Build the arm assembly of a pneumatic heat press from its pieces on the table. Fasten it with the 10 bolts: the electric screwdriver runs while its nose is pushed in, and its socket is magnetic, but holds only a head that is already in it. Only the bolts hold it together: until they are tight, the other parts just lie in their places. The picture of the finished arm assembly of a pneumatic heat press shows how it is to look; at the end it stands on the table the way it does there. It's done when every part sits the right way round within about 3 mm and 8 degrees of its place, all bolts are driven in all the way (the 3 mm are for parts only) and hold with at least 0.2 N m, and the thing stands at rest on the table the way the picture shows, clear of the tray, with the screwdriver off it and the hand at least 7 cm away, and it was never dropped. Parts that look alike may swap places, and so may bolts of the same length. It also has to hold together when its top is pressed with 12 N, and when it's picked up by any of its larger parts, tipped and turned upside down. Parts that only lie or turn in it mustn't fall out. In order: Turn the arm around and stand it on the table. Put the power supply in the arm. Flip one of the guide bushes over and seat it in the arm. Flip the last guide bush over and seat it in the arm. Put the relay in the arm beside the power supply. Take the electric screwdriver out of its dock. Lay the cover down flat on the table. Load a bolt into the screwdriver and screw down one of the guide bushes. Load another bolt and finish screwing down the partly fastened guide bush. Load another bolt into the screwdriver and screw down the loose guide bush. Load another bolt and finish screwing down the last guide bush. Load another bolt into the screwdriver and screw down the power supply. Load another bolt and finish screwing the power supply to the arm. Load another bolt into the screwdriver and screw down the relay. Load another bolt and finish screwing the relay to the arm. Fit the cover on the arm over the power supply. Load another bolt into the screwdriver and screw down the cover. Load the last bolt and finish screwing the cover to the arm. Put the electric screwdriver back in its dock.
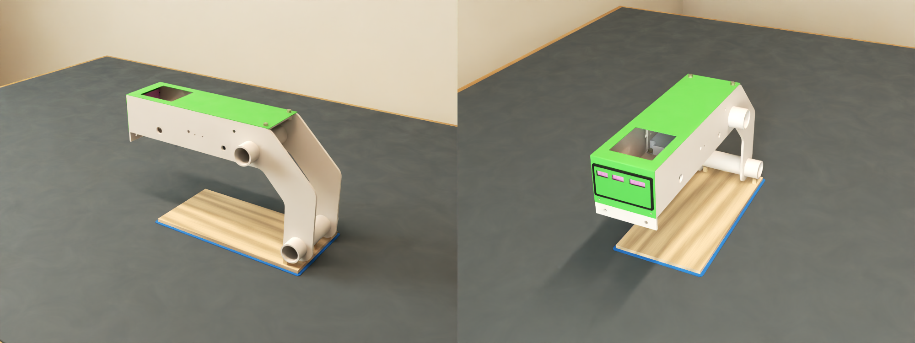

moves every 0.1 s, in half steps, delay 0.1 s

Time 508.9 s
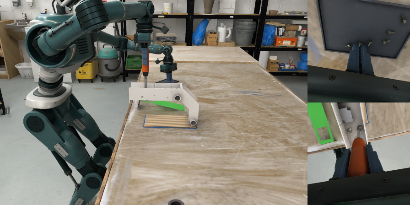C523 R493571520500600499495499400029e455516455 L529639657509599491573500568002e449577672

L500492500
R500510500 L498480500498504500500
R500510500 L496466496496514500500
L492456488494526498500
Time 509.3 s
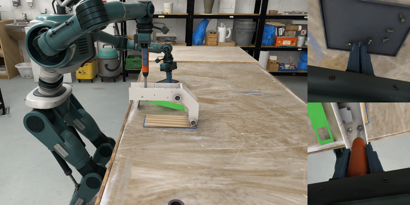C523 R493571520500600499495499400029e456516455 L528635656509599489576501565002e448575673

R502512500 L490454476492540496500
L486458462490554492500
L485464450488562490500
L483468446486564488500
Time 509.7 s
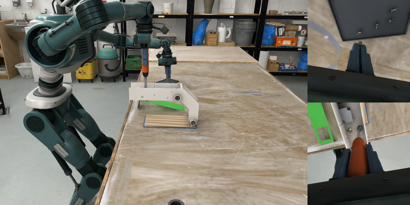C523 R493571520500600499495499400029e456516455 L525626648509597479594499533002e446573675

R502512500 L483474442486566486500
L483476440484566484500
R502512500 L485478438484566482500
L485478438484566478500
